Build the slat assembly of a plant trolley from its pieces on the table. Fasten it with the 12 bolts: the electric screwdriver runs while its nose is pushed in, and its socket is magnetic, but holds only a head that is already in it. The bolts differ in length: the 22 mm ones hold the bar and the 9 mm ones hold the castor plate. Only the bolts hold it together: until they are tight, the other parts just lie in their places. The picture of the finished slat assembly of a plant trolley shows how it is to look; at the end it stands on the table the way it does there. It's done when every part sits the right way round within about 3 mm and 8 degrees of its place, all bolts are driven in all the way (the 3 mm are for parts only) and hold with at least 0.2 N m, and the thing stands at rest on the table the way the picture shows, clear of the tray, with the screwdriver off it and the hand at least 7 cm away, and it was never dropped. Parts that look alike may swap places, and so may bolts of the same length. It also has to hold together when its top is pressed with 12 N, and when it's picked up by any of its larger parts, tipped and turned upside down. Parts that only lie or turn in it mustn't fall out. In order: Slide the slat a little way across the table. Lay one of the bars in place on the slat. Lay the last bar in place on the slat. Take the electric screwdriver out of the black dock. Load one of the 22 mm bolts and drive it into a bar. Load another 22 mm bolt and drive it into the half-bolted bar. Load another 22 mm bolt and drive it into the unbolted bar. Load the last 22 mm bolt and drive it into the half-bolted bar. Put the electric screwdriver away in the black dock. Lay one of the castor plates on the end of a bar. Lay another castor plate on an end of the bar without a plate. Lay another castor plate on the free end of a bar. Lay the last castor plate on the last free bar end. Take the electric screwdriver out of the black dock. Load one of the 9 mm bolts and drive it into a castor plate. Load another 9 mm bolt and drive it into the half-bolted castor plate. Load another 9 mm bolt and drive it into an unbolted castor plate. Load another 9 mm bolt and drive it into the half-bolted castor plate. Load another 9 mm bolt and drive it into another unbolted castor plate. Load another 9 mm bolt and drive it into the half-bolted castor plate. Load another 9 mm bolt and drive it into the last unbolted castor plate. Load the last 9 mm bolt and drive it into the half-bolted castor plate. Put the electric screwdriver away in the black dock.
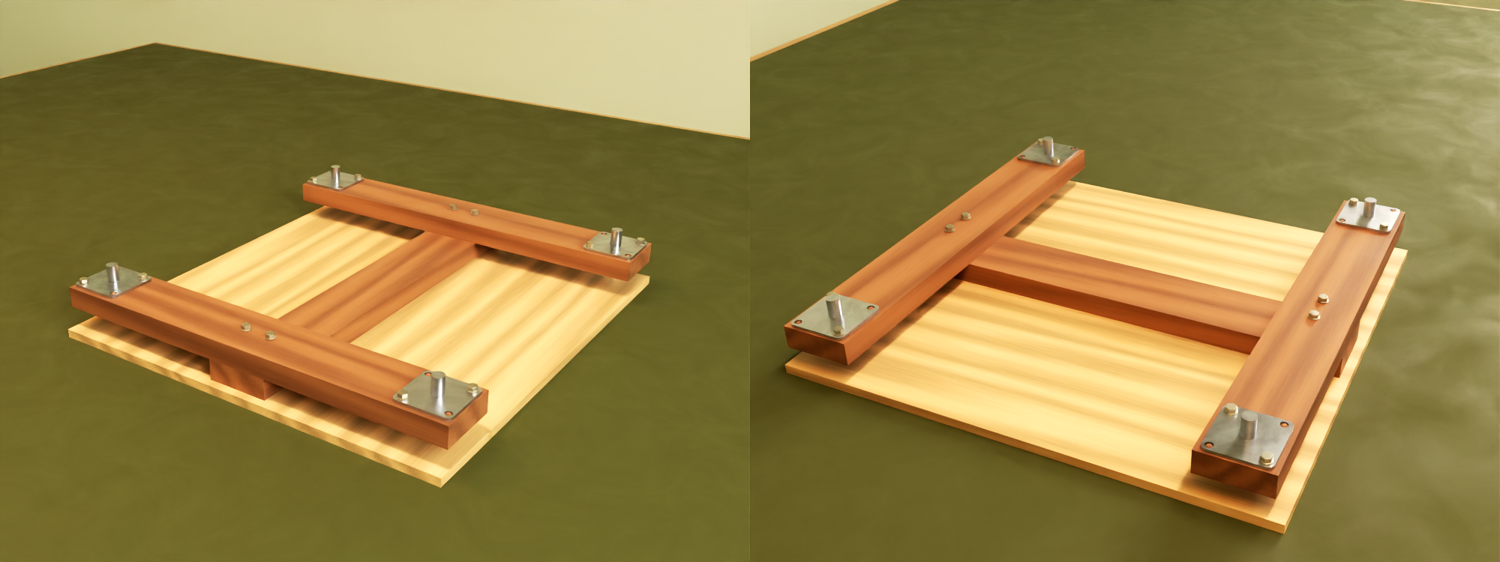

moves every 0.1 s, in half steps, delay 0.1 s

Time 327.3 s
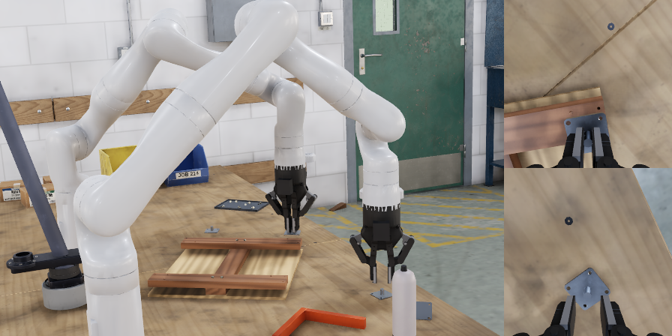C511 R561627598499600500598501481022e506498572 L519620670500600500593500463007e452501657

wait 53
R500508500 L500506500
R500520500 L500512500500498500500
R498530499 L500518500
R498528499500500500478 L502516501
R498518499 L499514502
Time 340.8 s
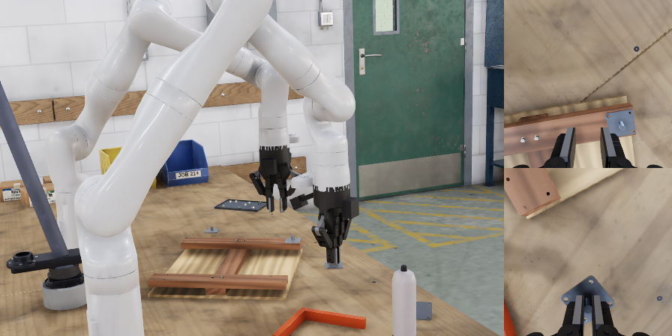C511 R534617603500600500552500586006e494484561 L507610684500600500593500464023e443488665

R458494507500446500500 L434510572
R460492507500446500500 L434510572e480474533
R458494507499446502500 L434510572
R459492505500446500500 L434510572
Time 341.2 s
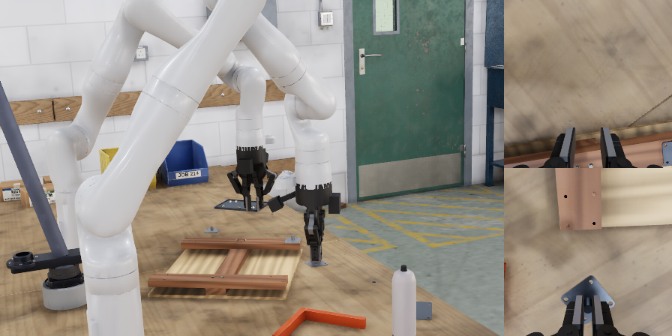C511 R526616604500600499518501598006e492482559 L494612697500600500593500464023e439484671

R459494505500446500500 L435510575
R458494507500446500500 L435510573
R458494507499446502500 L435510573
R458494507499446502500 L434510572
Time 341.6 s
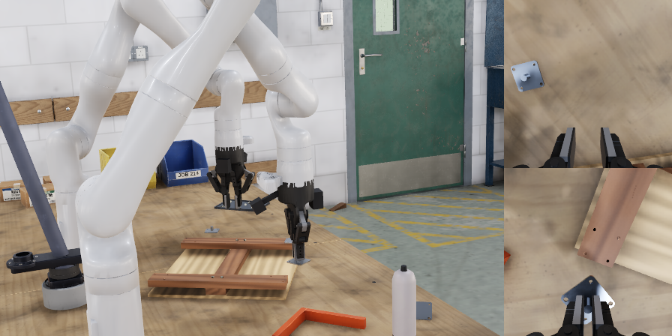C511 R517614606501600500477501597006e490480556 L480615713500600500593500464023e435479680

R459496505499448502500 L437520569
R461502506500450500500 L448540559
R467512506500456500500 L462554540
R477528503500472500500 L479552519e539524527
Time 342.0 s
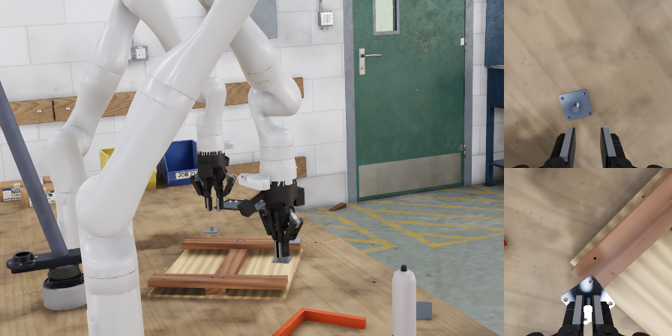C511 R508614607500600499442501581006e490479554 L468621727500600500593500464023e435477691

R488532502500486500500 L493538506
R496520500 L499520502500500500500
hold
hold
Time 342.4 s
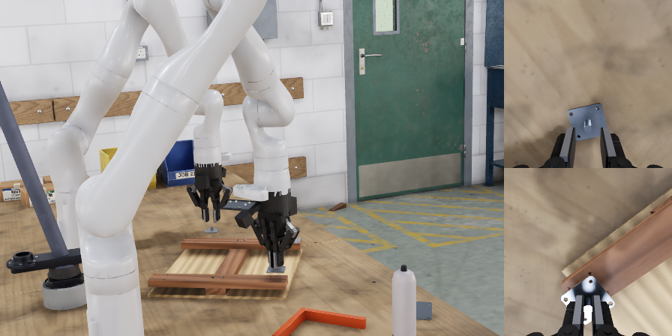C511 R506619607501600499434501575006e492481556 L466628729500600500593500464023e441481696

hold
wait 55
R500502500 L498504499
R500510500 L498514499
R500516500 L498524499
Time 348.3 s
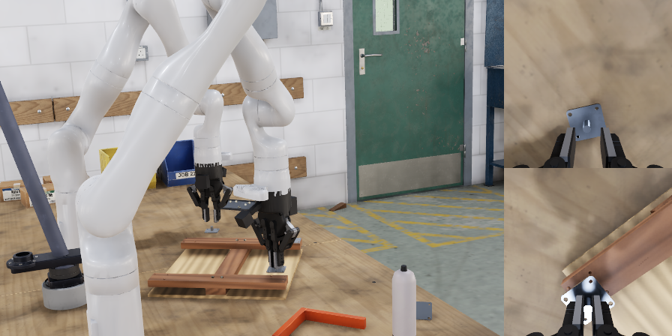C511 R506619607501600499434501575006e492481556 L466628729500600500593500464023e441481696

R500518500 L500528500
R500514500 L498524499500498500478
R500512500
R500508500
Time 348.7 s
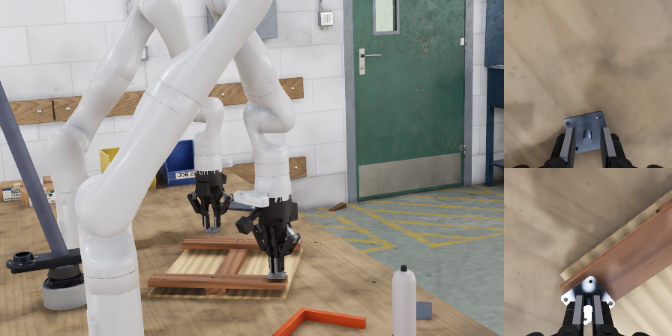C511 R506623607500600499434501575006e494483558 L466634729500600500593500464022e445484698

hold
R500504500
R500504500
R500504500
